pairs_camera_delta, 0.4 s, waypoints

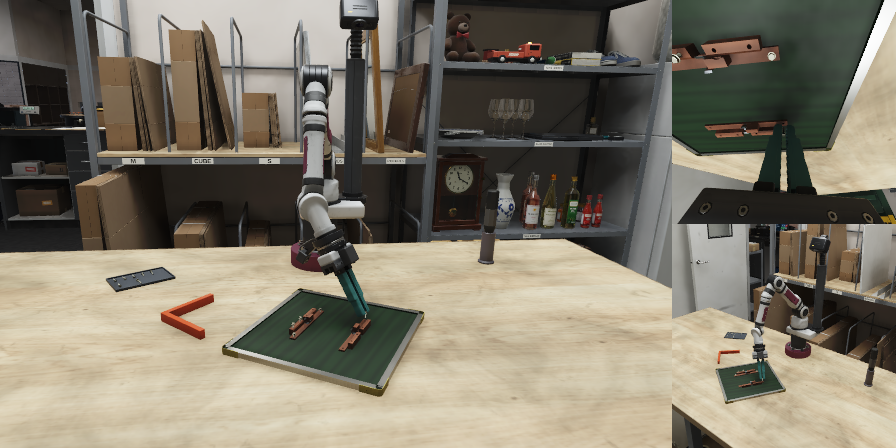R 54 180 954, 43 90 -1, 55 -25 80, 6. Camera 1212, 2 -97 -25

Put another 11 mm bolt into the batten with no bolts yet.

position x=+0 y=+6 z=+2 grip=-6
